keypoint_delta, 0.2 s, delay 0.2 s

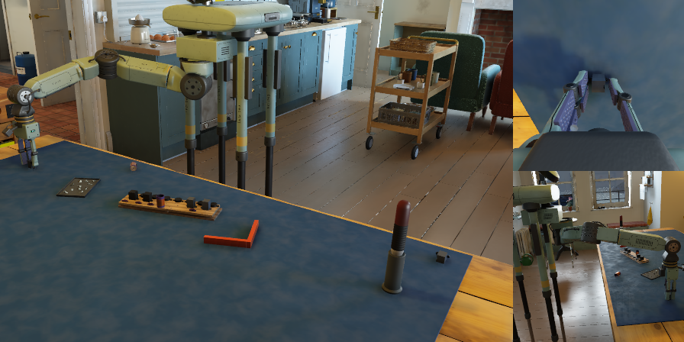R -823 677 1756, 1 100 0, 83 0 -56, 36. Base. Camera 707, 1 37 93, 100 -2 0

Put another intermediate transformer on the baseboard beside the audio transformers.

R500500500520500487480500514
